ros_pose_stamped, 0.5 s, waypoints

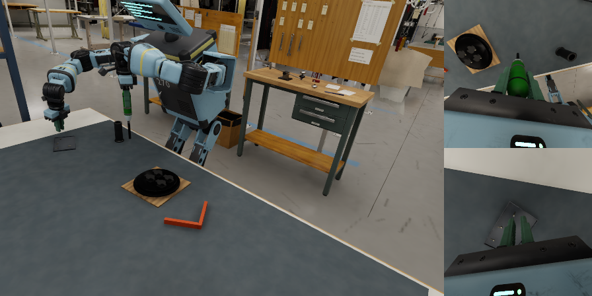R 552 -322 826, -6 -19 -98, -94 -33 12, 12. L 441 82 1050, 0 0 -100, -51 -86 0, 33. Base. Camera 1126 1044 1466, -74 -49 -47, -59 80 10
right_pose: {position: {x: 0.5523, y: -0.3224, z: 0.8259}, orientation: {x: 0.815, y: -0.571, z: 0.033, w: 0.096}}
right_gripper: {position: 0.0123}
left_pose: {position: {x: 0.4406, y: 0.0823, z: 1.0501}, orientation: {x: -0.964, y: 0.266, z: 0.002, w: 0.002}}
left_gripper: {position: 0.0326}
base: {forward: 0.0000, left: 0.0000, turn_left: 0.000}

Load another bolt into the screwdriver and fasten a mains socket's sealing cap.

right_pose: {position: {x: 0.5564, y: -0.3354, z: 0.8123}, orientation: {x: 0.596, y: -0.790, z: 0.087, w: 0.110}}
left_pose: {position: {x: 0.4402, y: 0.0820, z: 1.0511}, orientation: {x: -0.964, y: 0.266, z: 0.002, w: 0.002}}
left_gripper: {position: 0.0000}
base: {forward: 0.0000, left: 0.0002, turn_left: 0.000}
